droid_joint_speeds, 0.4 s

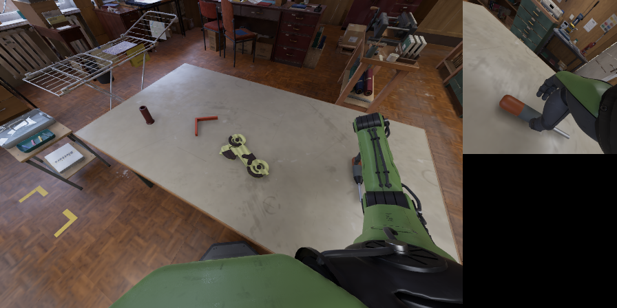R joints 27 46 69 -111 90, 420 -605 829, -8 -1 -100, -47 -88 5, 52, tips 15 13 124, 24 80 126, 6 80 125, -10 41 66. Torso joints 638. Base. Head -5 54. Camera 123 -7 1384, 59 -5 -81, -9 -100 0

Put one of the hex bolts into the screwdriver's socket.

[0.00, 0.00, 0.00, 0.00, 0.00, 0.55, 0.003, 0.024, -0.010, -0.006, -0.014, 0.003, -0.001, -0.016, -0.006, 0.000, 0.000, 0.000, 0.000, 0.000, 0.000, 0.000, 0.00, 0.00]
